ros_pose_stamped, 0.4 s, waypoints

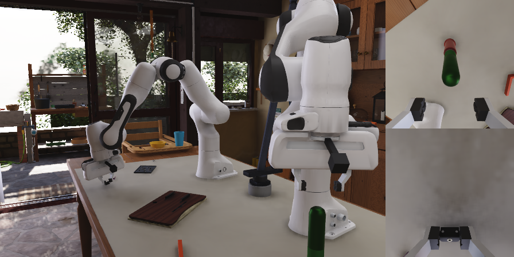R 583 -415 28, -17 8 -98, 94 30 -13, 23. L 367 681 285, 1 0 -100, 87 -50 1, 58. Camera 863 1145 487, -42 -90 -14, -90 43 -1
right_pose: {position: {x: 0.5828, y: -0.4152, z: 0.0279}, orientation: {x: -0.591, y: -0.801, z: 0.015, w: 0.092}}
right_gripper: {position: 0.0229}
left_pose: {position: {x: 0.3667, y: 0.6808, z: 0.2852}, orientation: {x: 0.866, y: 0.500, z: 0.002, w: 0.003}}
left_gripper: {position: 0.0578}

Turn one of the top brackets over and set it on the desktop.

right_pose: {position: {x: 0.5823, y: -0.4118, z: 0.0263}, orientation: {x: -0.635, y: -0.766, z: 0.096, w: -0.027}}
right_gripper: {position: 0.0200}
left_pose: {position: {x: 0.3669, y: 0.6806, z: 0.2852}, orientation: {x: 0.866, y: 0.500, z: 0.001, w: 0.003}}
